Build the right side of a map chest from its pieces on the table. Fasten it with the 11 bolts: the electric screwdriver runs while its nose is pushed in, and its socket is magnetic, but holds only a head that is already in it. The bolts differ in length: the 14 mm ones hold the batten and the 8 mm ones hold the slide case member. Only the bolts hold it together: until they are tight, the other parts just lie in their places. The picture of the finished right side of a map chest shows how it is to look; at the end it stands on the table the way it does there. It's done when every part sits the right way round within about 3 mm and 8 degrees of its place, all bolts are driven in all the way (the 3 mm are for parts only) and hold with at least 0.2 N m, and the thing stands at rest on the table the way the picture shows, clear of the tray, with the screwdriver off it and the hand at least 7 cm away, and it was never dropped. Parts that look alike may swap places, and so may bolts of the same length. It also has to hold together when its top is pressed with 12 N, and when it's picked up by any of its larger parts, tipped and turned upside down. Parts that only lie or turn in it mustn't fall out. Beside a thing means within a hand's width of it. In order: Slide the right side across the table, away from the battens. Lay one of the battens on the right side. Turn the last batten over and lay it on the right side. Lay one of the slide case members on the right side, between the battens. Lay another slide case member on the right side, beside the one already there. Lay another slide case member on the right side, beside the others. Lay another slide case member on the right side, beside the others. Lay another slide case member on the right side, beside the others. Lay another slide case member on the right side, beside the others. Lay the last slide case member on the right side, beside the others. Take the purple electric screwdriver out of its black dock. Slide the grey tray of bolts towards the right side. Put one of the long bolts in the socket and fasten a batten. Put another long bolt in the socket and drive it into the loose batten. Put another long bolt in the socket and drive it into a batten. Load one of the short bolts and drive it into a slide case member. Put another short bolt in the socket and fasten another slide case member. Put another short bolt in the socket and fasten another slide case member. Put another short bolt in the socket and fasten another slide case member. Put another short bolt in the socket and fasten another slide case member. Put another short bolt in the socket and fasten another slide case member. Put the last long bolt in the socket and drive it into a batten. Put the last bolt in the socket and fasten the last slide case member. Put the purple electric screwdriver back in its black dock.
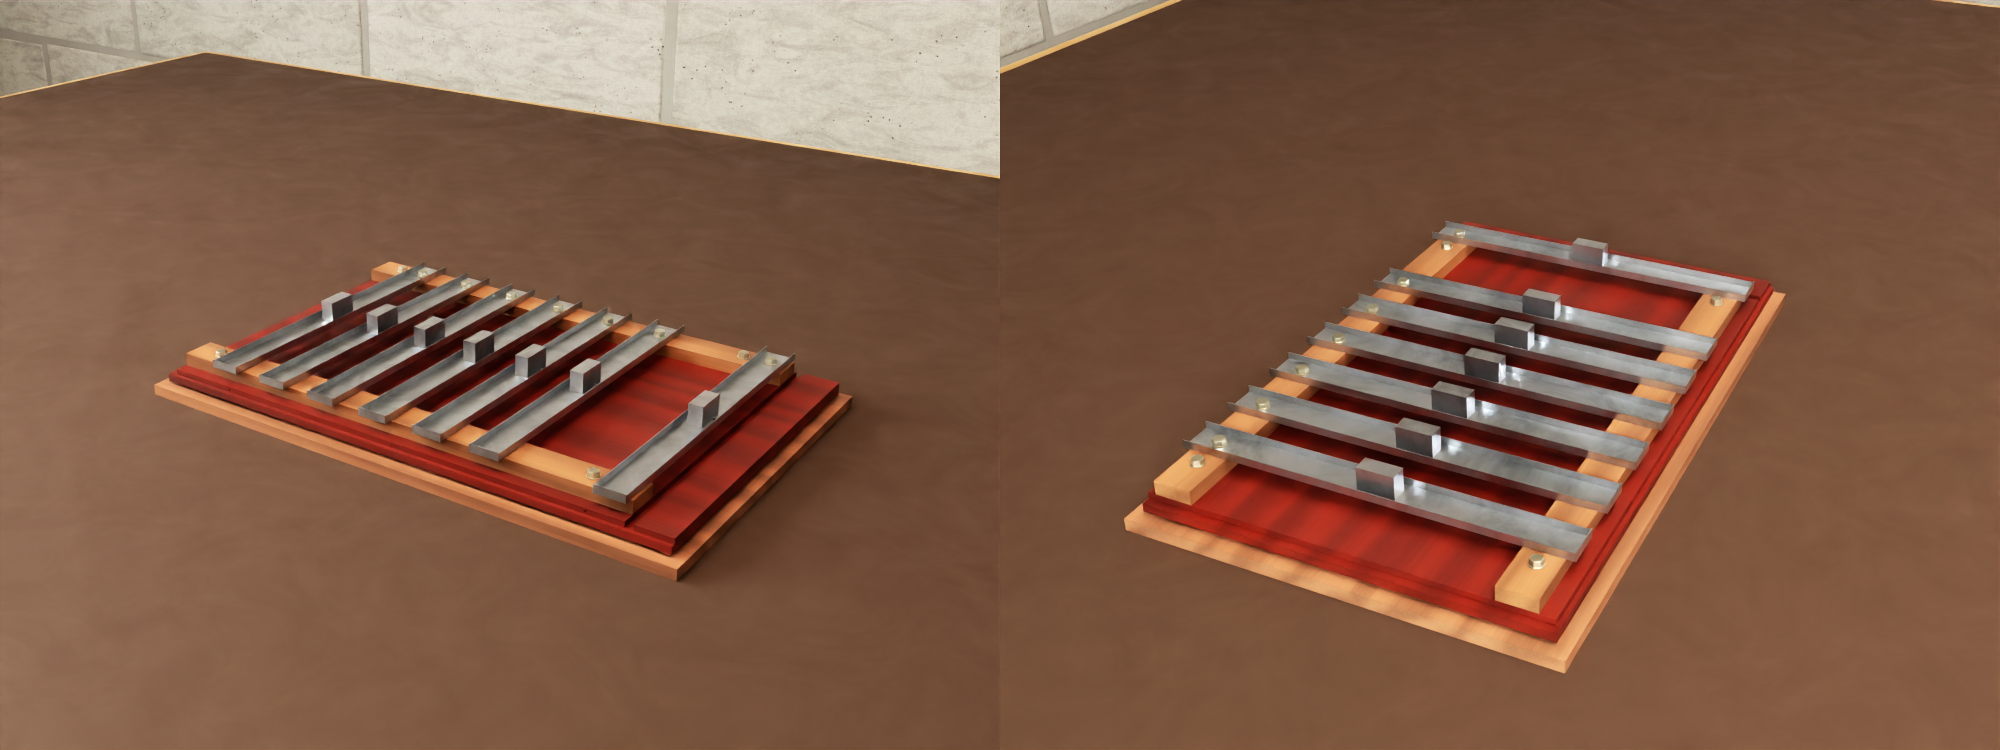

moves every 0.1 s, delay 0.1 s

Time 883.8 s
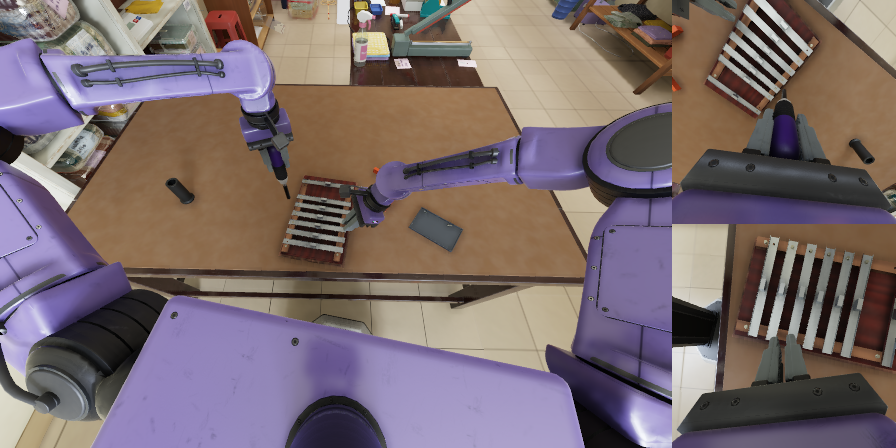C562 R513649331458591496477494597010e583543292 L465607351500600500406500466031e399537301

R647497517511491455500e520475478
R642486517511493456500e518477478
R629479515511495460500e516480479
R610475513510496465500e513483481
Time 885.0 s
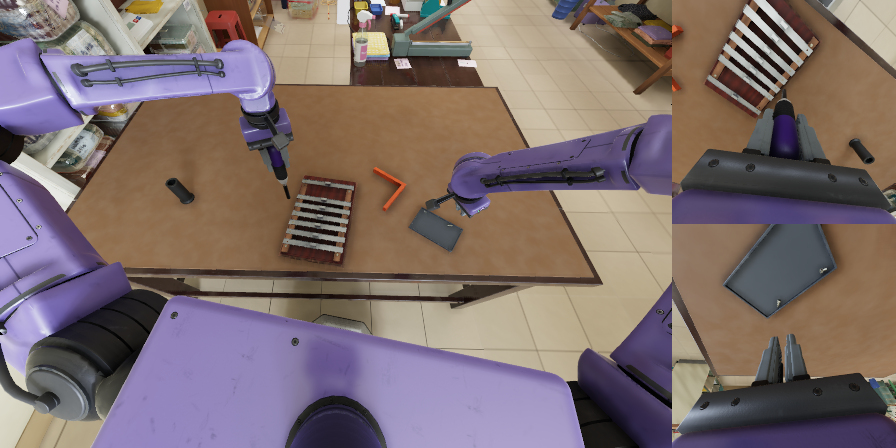C562 R594642340540590518460500591010e595530279 L465607351500600500406500466031e399537301

hold
R500501500
R500509500
R500519500
R500533499
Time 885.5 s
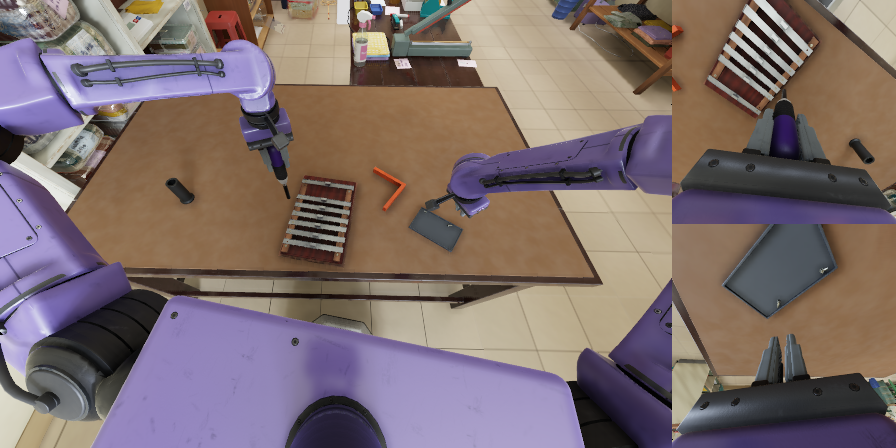C562 R594643340540590518460500592010e594530279 L465607351500600500406500466031e399537301

R499543499e494526521
R499544499
R499536500
R500522500
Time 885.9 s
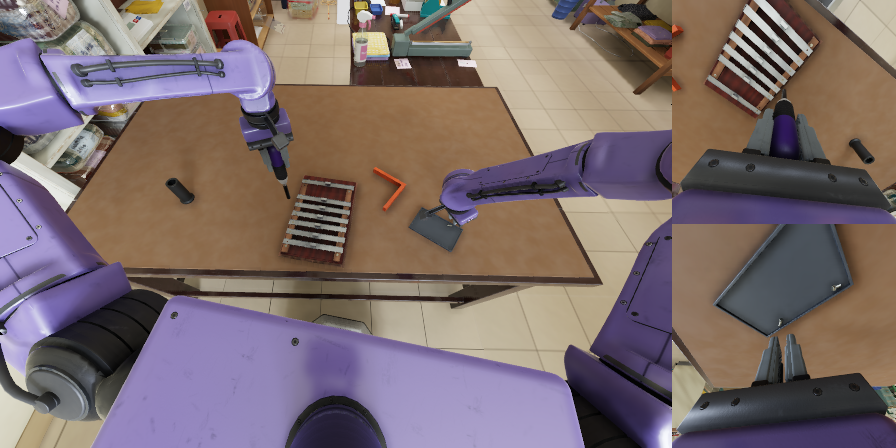C562 R594656340540590517460501592010e592537285 L465607351500600500406500466031e399537301

R500511499
hold
hold
hold
